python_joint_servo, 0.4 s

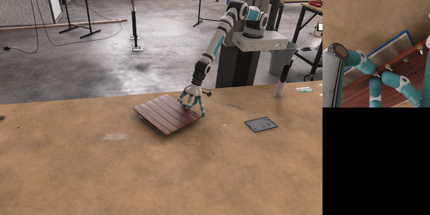R joints 48 63 70 -11 24 20, 549 -580 32, 21 -35 -91, 46 -79 41, 15, tips 0 -16 131, 103 -33 137, 10 12 131, -10 11 130, -103 -33 137. Torso joints 672. Base. Camera 1743 -894 864, -82 11 -56, 14 99 0
arm.servo_j([0.845, 1.094, 1.217, -0.190, 0.423, 0.348])
arm.gripper.move(0.015)
arm.move_thumb(0.000, -0.016, 0.131)
arm.move_index(0.103, -0.033, 0.137)
arm.move_middle(0.010, 0.012, 0.131)
arm.move_ring(-0.010, 0.011, 0.130)
arm.move_little(-0.103, -0.033, 0.137)
torso.move(0.672)
base.move(0.000, 0.000, 0.000)

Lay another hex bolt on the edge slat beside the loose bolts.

arm.servo_j([0.850, 1.063, 1.226, -0.176, 0.443, 0.330])
arm.gripper.move(0.020)
arm.move_thumb(0.000, -0.017, 0.132)
arm.move_index(0.112, -0.036, 0.130)
arm.move_middle(0.010, 0.014, 0.133)
arm.move_ring(-0.011, 0.015, 0.133)
arm.move_little(-0.112, -0.037, 0.129)
